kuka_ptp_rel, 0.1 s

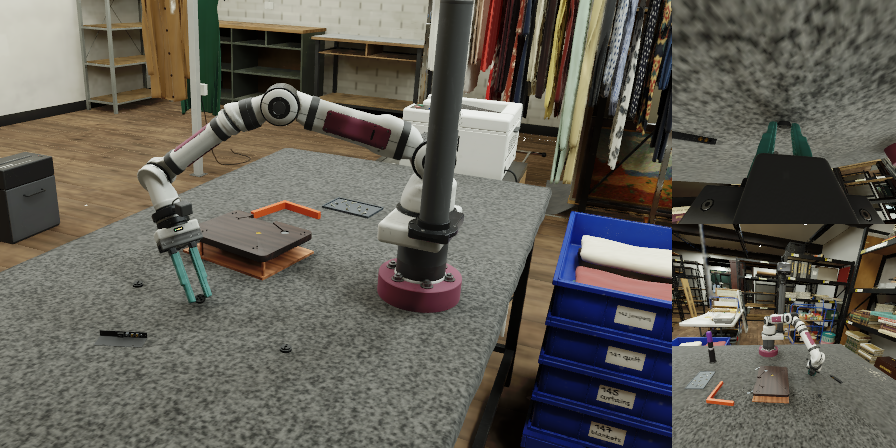R joints -23 68 60 -4 94 21, 360 258 27, -52 22 -83, -56 -82 14, 20. Camera -286 1144 587, 36 -86 -36, -92 -40 4

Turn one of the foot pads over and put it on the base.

PTP_REL {A1 -1.75, A2 -1.38, A3 1.32, A4 -2.28, A5 -2.37, A6 4.15}
GRIP(18.1)
